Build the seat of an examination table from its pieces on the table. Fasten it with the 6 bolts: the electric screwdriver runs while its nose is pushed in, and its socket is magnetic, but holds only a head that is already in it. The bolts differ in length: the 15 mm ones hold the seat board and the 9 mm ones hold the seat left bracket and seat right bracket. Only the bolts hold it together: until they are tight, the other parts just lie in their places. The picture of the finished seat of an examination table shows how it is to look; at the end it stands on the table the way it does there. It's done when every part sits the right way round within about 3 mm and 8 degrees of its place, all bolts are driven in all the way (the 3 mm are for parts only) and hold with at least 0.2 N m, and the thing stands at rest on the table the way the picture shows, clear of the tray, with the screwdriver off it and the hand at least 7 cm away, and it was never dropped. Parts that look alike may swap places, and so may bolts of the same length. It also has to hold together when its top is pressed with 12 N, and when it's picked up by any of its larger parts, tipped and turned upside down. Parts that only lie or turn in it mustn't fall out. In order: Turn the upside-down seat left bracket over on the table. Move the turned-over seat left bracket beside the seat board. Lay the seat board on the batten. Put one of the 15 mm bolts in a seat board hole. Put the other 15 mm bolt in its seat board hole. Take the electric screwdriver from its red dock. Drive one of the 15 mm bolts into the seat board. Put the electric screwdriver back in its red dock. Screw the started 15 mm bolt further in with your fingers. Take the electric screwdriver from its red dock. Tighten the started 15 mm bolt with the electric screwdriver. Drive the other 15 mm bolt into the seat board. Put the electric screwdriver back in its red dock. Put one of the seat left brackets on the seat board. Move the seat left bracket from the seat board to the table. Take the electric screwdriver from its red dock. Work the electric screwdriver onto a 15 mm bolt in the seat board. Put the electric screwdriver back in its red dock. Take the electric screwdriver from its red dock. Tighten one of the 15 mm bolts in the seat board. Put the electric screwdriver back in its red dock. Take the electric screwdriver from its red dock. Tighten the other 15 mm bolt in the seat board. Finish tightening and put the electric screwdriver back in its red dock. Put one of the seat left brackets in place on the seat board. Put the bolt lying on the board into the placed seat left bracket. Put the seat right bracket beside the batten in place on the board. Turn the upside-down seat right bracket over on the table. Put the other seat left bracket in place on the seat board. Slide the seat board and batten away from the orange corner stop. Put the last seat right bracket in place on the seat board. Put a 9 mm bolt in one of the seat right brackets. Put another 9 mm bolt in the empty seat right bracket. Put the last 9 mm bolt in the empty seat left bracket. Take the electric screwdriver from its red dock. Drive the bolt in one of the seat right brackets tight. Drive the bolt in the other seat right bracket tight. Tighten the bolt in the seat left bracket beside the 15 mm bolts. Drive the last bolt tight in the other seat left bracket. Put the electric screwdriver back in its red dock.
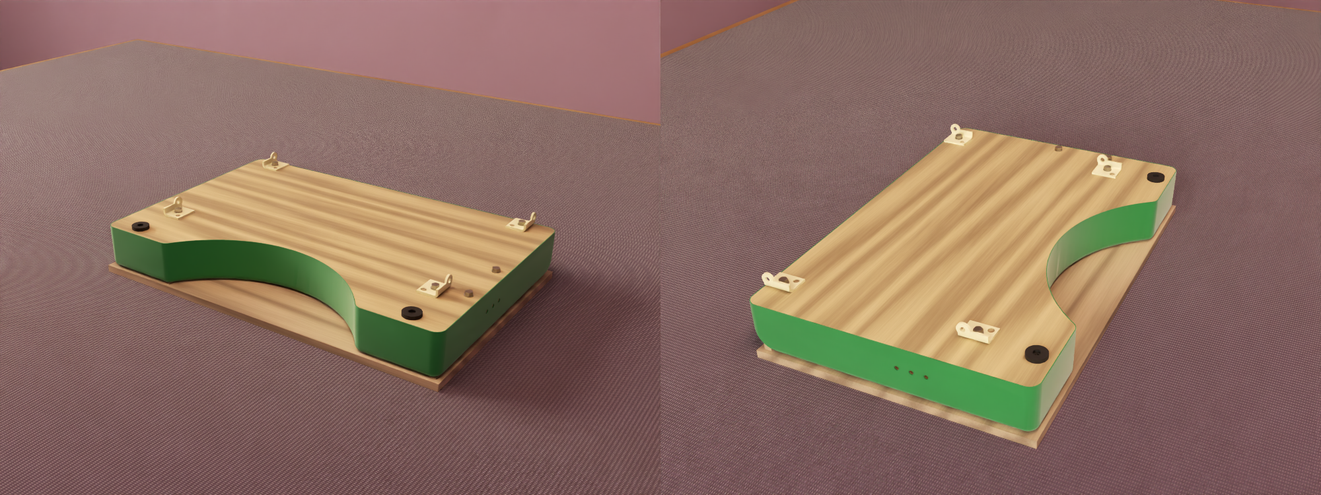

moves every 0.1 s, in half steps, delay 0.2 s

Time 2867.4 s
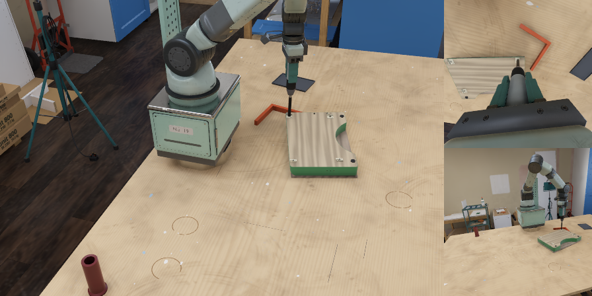C536 R546701620500600500488500599032e533591558

hold
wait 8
R502502499
R502496499
R502496499
R502498499
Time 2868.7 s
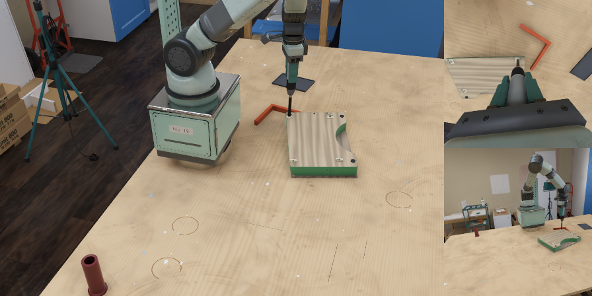C536 R546700621499600500489500599032e532591558

hold
hold
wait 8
R500496500
R500492500
R502482499
